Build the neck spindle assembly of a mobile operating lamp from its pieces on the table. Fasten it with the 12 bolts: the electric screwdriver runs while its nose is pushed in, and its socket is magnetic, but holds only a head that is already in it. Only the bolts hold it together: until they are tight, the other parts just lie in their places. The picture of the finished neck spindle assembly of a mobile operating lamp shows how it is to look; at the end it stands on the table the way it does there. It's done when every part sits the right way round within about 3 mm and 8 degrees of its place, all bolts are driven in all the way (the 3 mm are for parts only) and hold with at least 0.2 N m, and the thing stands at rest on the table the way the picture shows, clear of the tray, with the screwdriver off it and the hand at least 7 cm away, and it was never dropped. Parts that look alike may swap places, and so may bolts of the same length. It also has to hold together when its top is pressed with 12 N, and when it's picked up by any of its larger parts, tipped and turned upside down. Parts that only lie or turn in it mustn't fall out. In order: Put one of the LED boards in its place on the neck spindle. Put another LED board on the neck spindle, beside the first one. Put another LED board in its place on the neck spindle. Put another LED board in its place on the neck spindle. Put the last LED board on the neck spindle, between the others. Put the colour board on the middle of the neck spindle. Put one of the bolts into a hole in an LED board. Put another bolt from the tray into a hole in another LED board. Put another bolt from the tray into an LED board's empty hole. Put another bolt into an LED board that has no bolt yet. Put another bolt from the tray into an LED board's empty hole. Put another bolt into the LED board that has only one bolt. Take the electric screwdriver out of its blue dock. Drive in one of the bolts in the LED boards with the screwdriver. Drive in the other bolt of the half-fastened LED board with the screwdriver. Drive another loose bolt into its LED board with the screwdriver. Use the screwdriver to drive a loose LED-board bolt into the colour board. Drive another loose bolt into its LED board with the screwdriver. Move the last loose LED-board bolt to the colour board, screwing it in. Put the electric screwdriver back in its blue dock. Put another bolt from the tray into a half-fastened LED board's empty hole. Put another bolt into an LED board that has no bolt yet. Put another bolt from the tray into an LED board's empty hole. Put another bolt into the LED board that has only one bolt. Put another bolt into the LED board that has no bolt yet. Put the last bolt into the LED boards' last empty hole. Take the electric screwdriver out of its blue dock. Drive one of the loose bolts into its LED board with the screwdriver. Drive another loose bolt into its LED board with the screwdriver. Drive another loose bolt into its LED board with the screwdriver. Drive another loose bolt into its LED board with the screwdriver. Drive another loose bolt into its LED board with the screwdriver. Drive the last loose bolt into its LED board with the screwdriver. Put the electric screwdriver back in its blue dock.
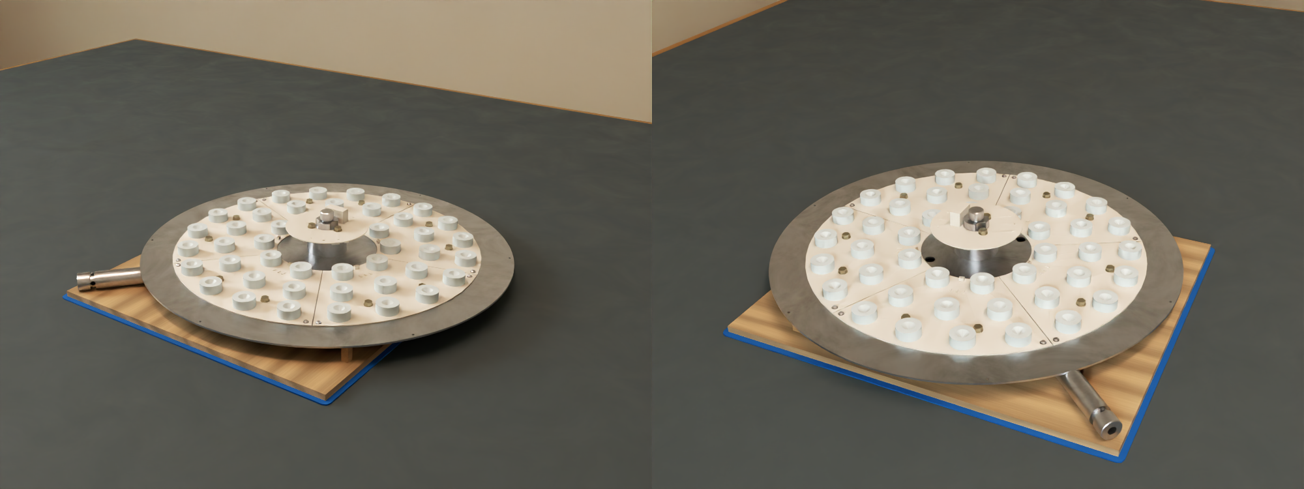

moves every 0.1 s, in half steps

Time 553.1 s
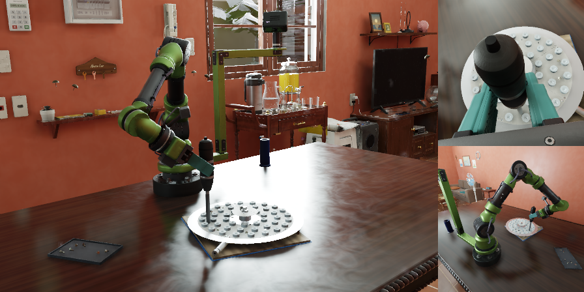C513 R490578527573562530538500407037e469503574

hold
R502506501
hold
hold
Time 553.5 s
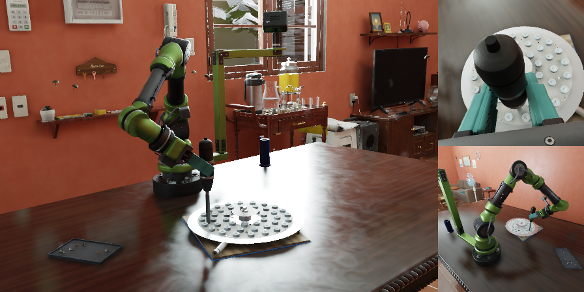C513 R490578527573562530538500407037e469503574

hold
hold
hold
R502506501
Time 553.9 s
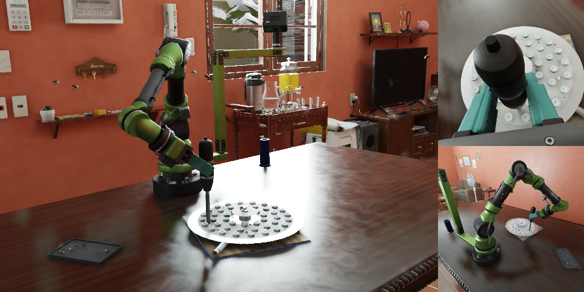C513 R490578527573562530538500407037e469503574

hold
hold
R500506500
hold
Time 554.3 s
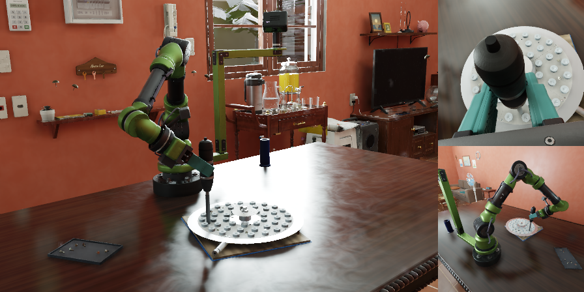C513 R490578527573562530538500407037e468503574

hold
hold
hold
hold
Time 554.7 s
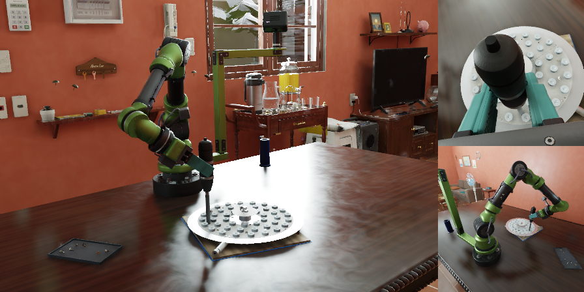C513 R490578527573561530538500407037e468503574

hold
hold
hold
hold
